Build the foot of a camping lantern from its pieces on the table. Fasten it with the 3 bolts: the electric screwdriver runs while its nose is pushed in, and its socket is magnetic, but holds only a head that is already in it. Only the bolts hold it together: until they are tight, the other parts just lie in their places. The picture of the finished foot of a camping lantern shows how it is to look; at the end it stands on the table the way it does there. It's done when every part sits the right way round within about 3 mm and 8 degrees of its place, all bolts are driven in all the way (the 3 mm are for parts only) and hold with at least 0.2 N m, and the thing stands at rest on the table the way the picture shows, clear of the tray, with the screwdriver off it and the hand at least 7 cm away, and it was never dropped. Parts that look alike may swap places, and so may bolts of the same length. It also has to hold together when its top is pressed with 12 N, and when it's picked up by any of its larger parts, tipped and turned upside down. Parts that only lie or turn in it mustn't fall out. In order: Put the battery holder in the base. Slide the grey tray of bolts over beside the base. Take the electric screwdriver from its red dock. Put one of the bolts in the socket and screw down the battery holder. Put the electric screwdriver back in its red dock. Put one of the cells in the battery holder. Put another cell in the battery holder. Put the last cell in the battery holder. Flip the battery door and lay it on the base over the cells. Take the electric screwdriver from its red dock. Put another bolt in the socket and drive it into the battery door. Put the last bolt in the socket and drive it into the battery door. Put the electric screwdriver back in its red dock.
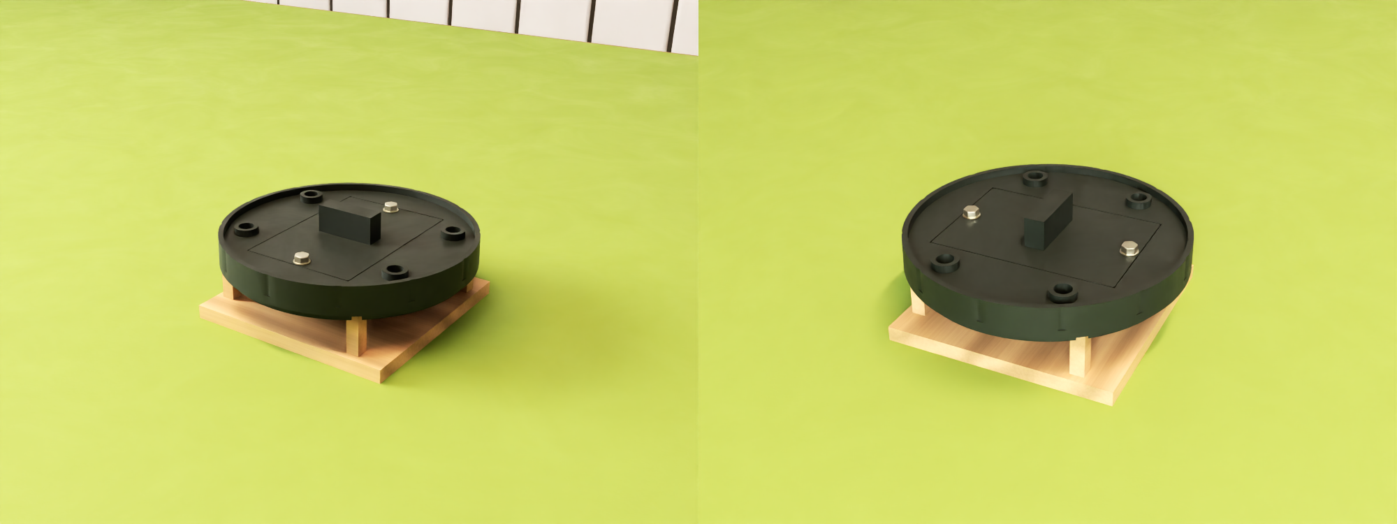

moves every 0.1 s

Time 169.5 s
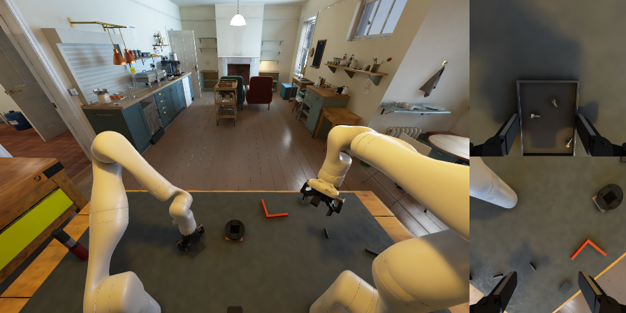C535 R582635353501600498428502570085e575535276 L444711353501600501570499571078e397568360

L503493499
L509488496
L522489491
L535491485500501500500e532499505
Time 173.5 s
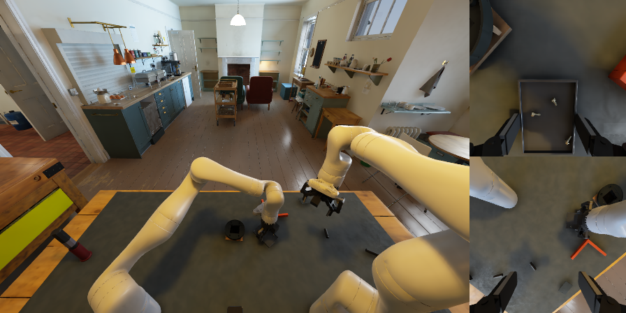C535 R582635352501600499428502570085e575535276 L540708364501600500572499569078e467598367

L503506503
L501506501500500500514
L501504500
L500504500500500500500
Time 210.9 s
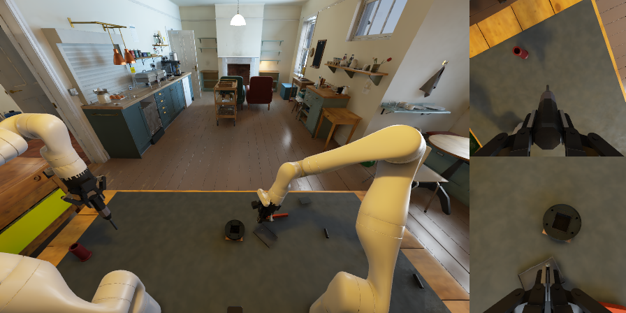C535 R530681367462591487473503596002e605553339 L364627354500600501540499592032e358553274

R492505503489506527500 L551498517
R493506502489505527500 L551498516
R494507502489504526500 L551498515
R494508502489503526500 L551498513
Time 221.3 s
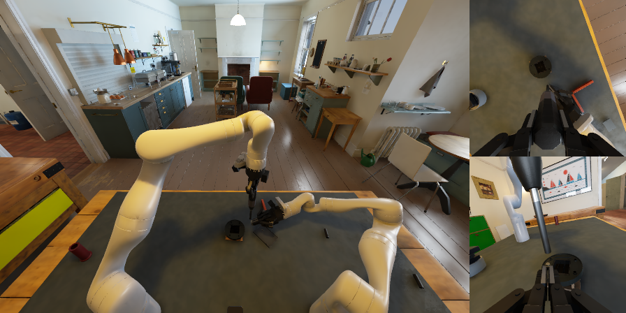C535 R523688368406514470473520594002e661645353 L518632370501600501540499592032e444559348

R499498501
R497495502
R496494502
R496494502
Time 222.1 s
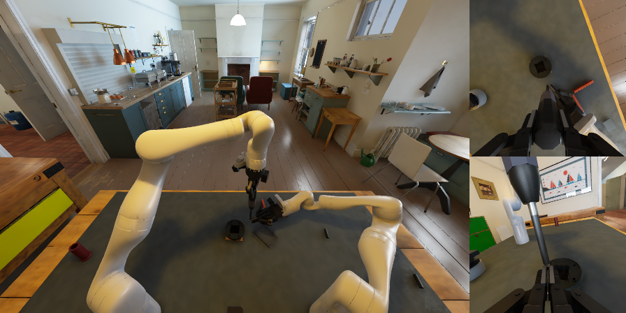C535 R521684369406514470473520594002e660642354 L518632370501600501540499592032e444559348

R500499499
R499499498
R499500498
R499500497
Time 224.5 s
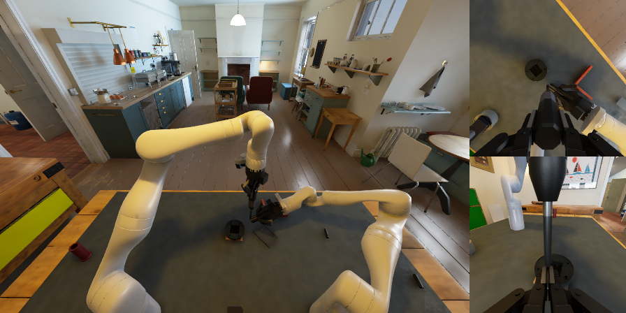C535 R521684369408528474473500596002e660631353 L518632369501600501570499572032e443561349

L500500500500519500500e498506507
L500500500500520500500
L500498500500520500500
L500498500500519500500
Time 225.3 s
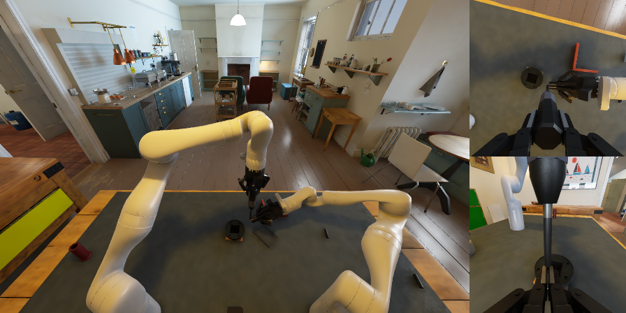C535 R521684369407528474473500596002e661631353 L518633370502600500597498525032e442564354

L500498500500519500500
R500499500 L500498500500515500500
L500499500
hold
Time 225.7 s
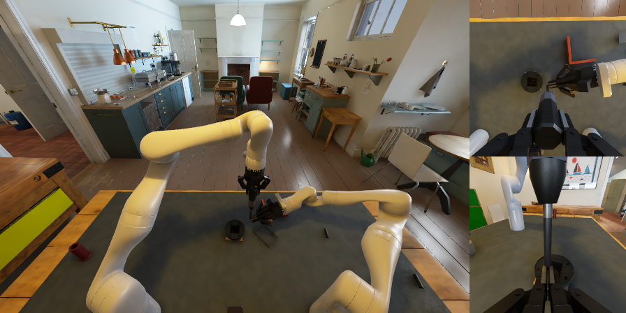C535 R521683369407528474473500596001e661631353 L519632370502600499600498502032e442565355

L500499499500500500500
hold
L500499500
R500500500
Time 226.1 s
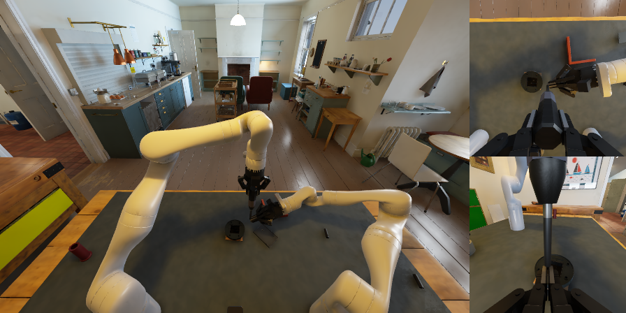C535 R521683369407528474473500596001e661631353 L519632370502600500600498502032e442565355

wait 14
R500500500500500500514
R500500500500500500505
hold
hold
hold
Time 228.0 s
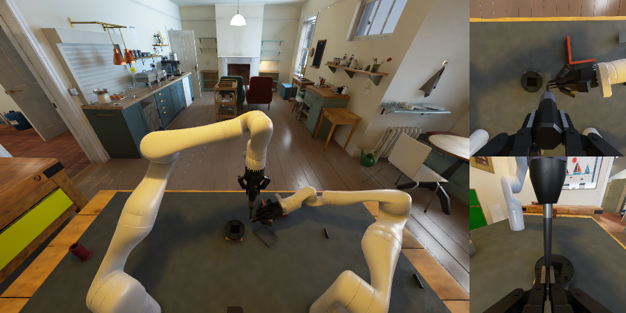C535 R521683369407528474473500596012e661631353 L519632370502600499600498502032e442565355

hold
R502500500
R507500502
R510501505500500498489
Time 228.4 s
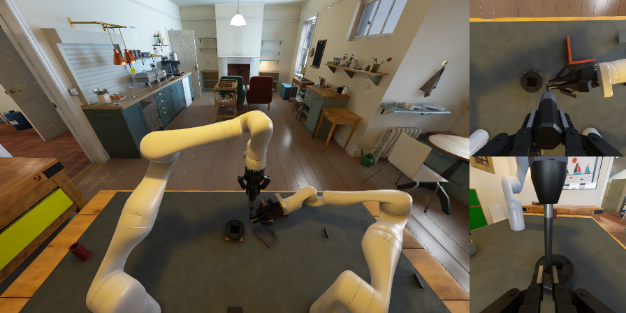C535 R522683370407528474473500596011e661631353 L519632370502600499600498502032e442565355

R505504510501500495500
R495508513502500492500 L498500499
R486511515503499490500 L490503499
R481511516503499489500 L481507498e477496504
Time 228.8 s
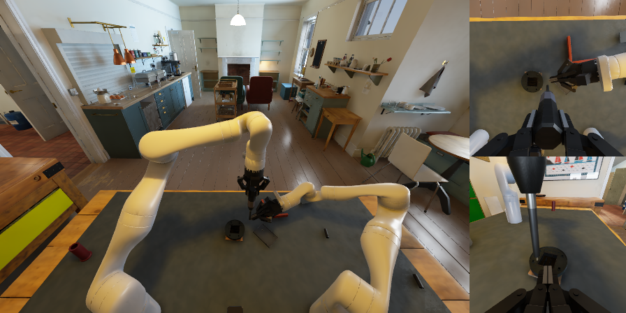C535 R521687375411538475473500596000e656623357 L517633369502600499600498501032e440565355

R481511515503500489500 L472510498
R483510515503500490500 L466512497
R487507511503500493500 L464513498
R492505507502500495500 L466515498
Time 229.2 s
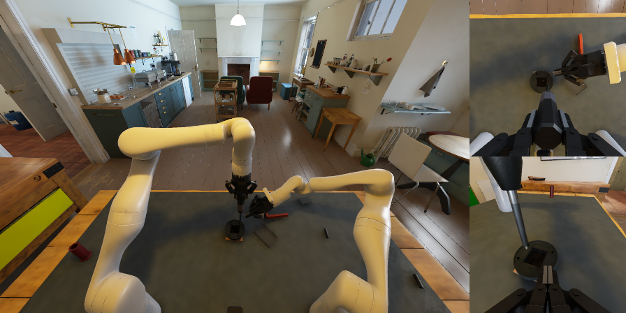C535 R515690380417550476472500596000e643613366 L506638368502600500600498502032e426562355

R497503503 L473517497
L481518498
L490516499
L496511500
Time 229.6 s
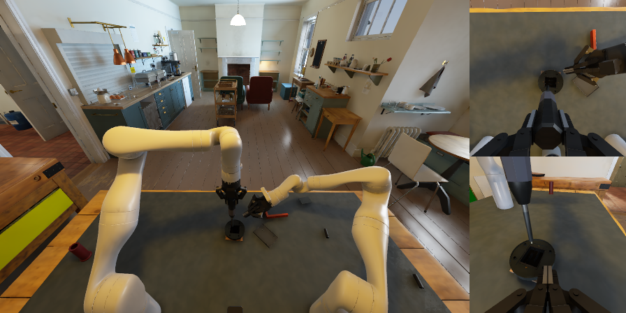C535 R513691381418553476472500596000e641611366 L495646368502600500600498502032e417561355

L499505500
hold
hold
hold
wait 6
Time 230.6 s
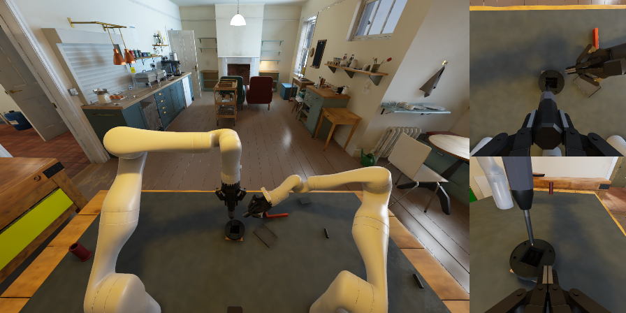C535 R514691381418552476472500596000e641611366 L495648368502600499600498502032e417561356

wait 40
R496503499 L500501500
R490506497 L500504500e500504504
R484509494 L500508500
R481511495 L500510500
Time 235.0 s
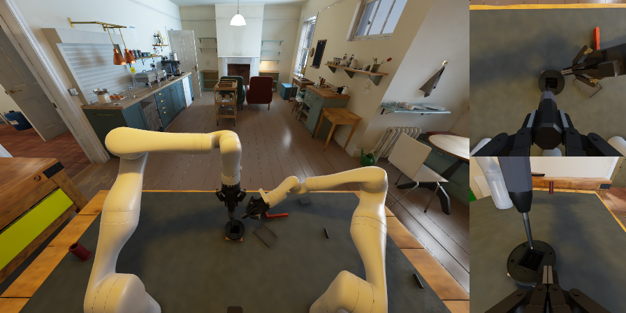C535 R510693380418552476472500596000e639613369 L495650367502600499600498502032e417563357

R480512495 L500511500
R481511495 L499512500
R485508496 L500509500
R490507497 L500506500
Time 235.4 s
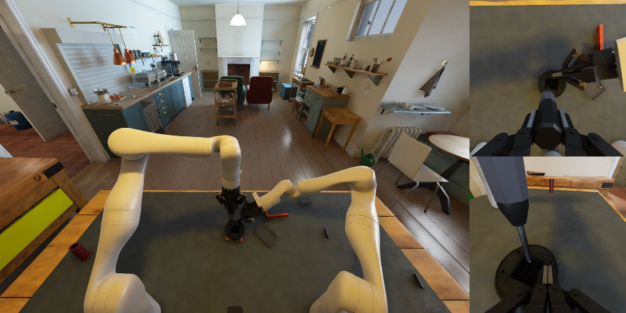C535 R502698378418552476472500596000e633616373 L495655368502600499600498502032e417564358

R495507499 L500502499
R498506500 L500501500
R500505501 L500500500
R501506501 L500500500
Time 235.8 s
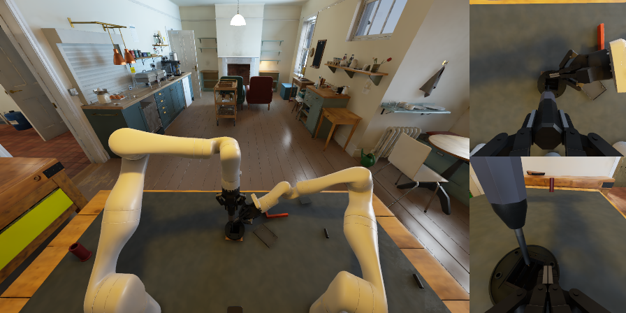C535 R501700378418552476472500596000e632618374 L495656368502600499600498502032e417564359

L500500500
R501506501500500499500 L500500500
L500501500
L500502500
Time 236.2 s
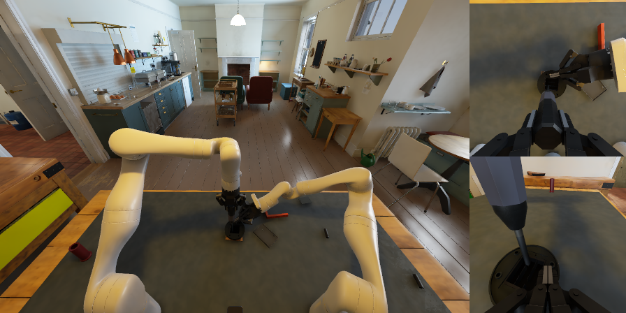C535 R501700378418552476472500596000e632619374 L495657367502600499600498502032e417565359

hold
hold
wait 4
L500500500
L500501500
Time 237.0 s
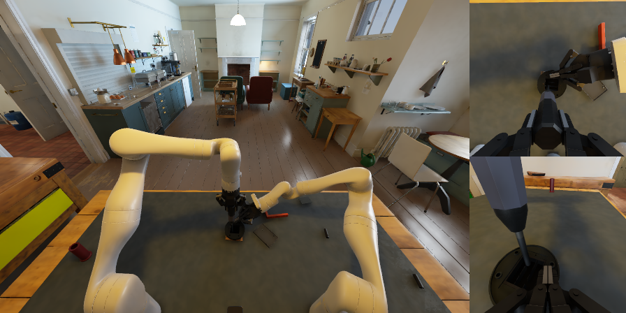C535 R501700378418552476472500596000e632619374 L495658367502600499600498502032e417565359

L500502500
L500502500
L500503500
L500504500
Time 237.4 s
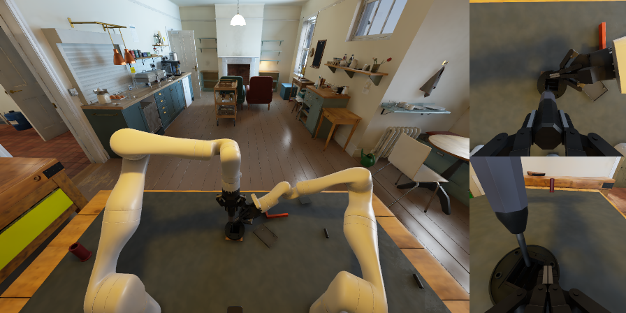C535 R501700378418552476472500596000e632619374 L495658367502600499600498502032e417565359

L500505500
hold
hold
L500504500
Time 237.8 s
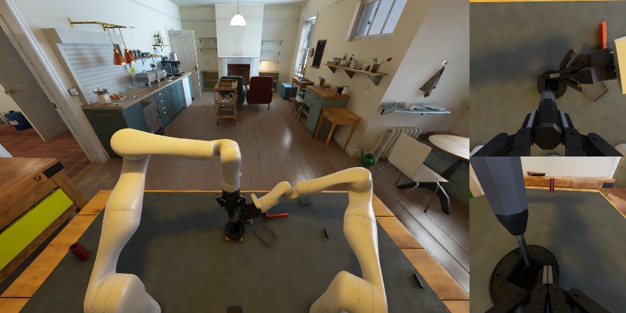C535 R501700378418552476472500596000e632619374 L495659368501600499600499502032e418565359

hold
hold
hold
L499504500
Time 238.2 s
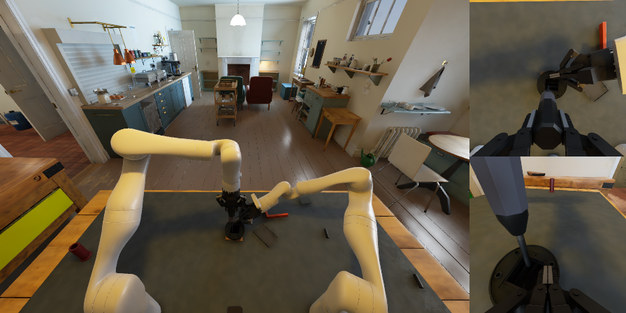C535 R501700378418552476472500596000e632619374 L495659368501600499600499502032e418565359

hold
hold
L500504500
hold
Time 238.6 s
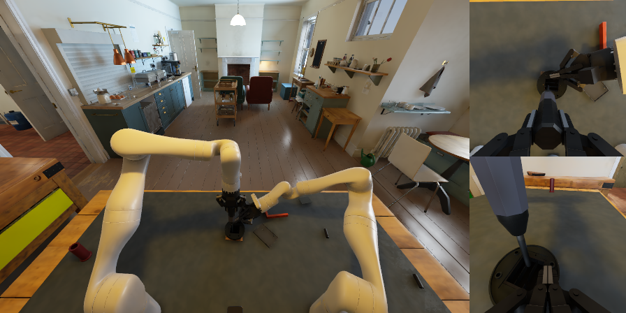C535 R501700378418552476472500596000e632619374 L495659368502600499600498502032e418565359

hold
L500504500
hold
L500505500
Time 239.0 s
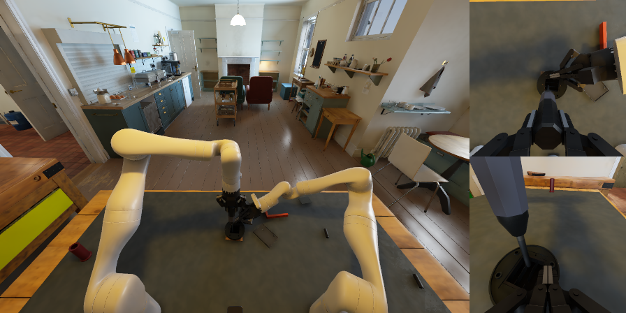C535 R501700378418552476472500596000e632619374 L495659368501600499600499502032e418565360

hold
hold
hold
L499504500
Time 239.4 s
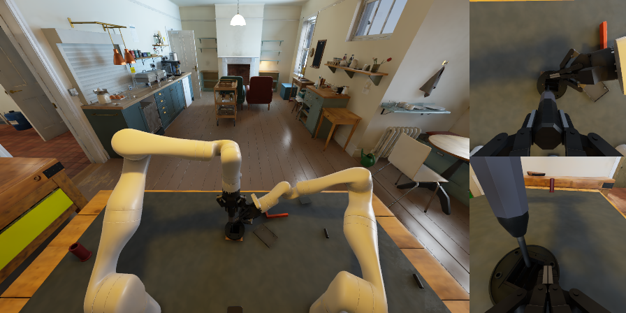C535 R501700378418552476472500596000e632619374 L495659368501600499600499502032e418565360

L499505500
hold
hold
hold
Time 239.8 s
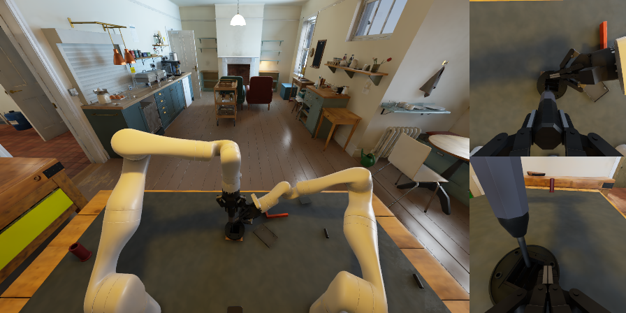C535 R501700378418552476472500596000e632619374 L495660368502600499600498502032e418565360

hold
hold
L500505500
hold
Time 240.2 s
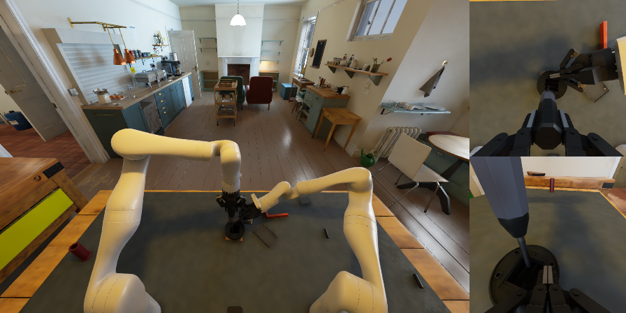C535 R501700378418552476472500596000e632619374 L495660368501600499600499502032e418565360

hold
L499504500
hold
hold
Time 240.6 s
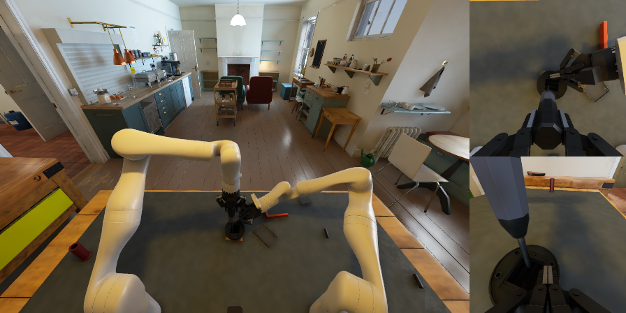C535 R501700378418552476472500596000e632619374 L495660368502600499600498502032e418565360

hold
hold
hold
L500504500500501500500
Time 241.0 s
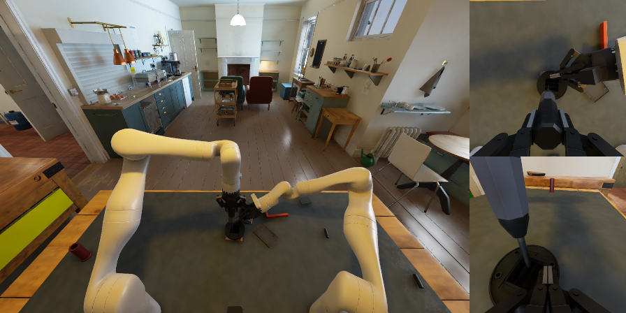C535 R501700378418552476472500596000e632619374 L495660368502600499600498502032e418565360

hold
hold
L499504500
hold
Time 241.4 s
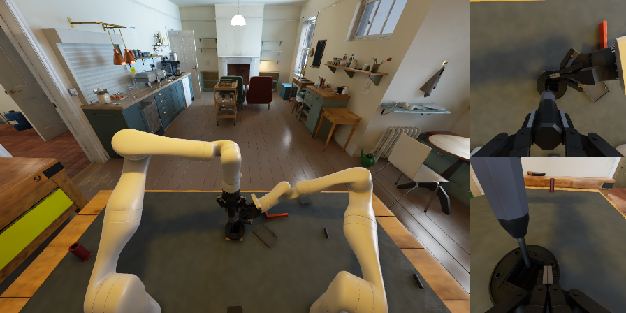C535 R501700378418552476472500596000e632619374 L495660368501600499600499501032e418566360

hold
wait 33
L499501500
L499496500
L499489500
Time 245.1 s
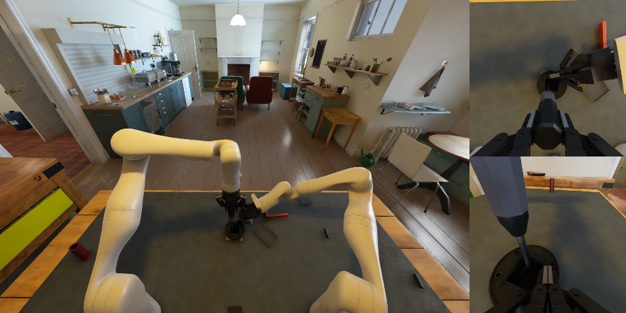C535 R501700378418552476472500596000e632619374 L495659368502600499600498501032e417565359

L499482500
L497470500500499501500
L493465500500497501500
R501503501 L479469501500493500500e480487484
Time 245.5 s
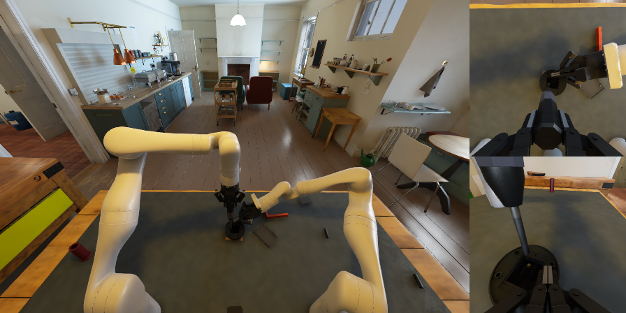C535 R501700378418552476472500596000e632619374 L493649368501600500600499503032e416561355

R501497501 L460482502500489500500
R504489502500500499514 L447492503500486500500
R509480503500500500508 L445494501500484500500
R512473503 L444494501500484500500
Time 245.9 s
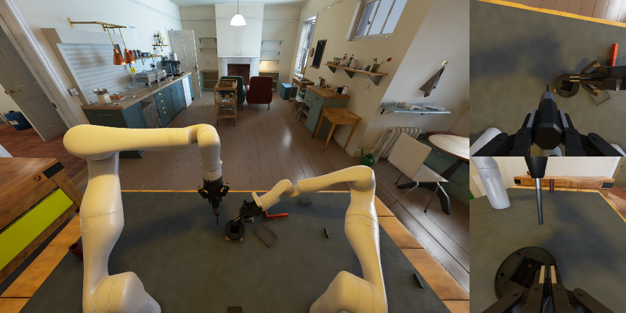C535 R502696378418552476472500596017e633615373 L474643368502600500598498522032e399555345

R512466503500500500517 L444494501499484500500e458490468
R515466501495504496500 L444495501499484501500
R523473499488509492500 L445495501499484501500
R530486496482514488500 L446495501500485501500
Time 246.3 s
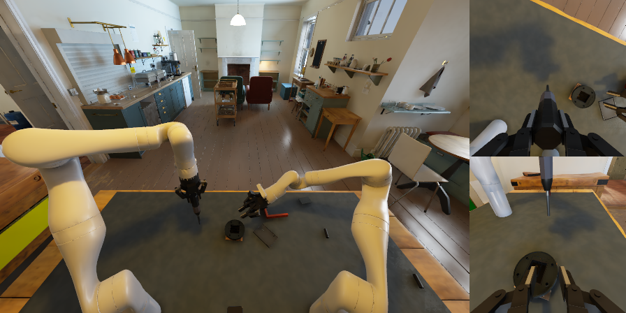C535 R509683379420555477478509597034e636599365 L450641369502600500590498544032e382551330

R535498496478517486500 L446495500500485501500
R536503496477519485500 L446496499500485501500e472499467
R537505496478520485500 L445496498500486500500
R536504496479521485500 L445496496499487500500
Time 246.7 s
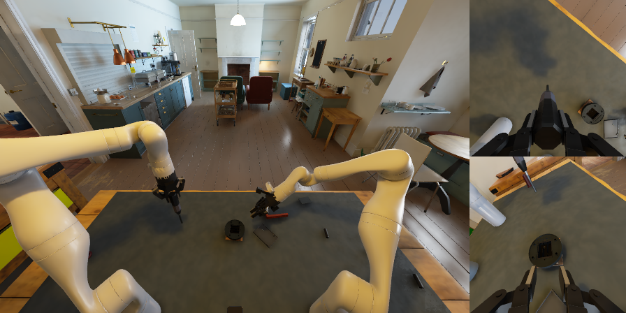C535 R523682377426563479506538592034e634582355 L430640368502600501580498560032e369550314

R536505496480522485500 L446495494499488500500
R536504496481523485500 L446495494499489501500
R536504495481523485500 L445495493500489501500
R536504497482524486500 L446495492500490501500
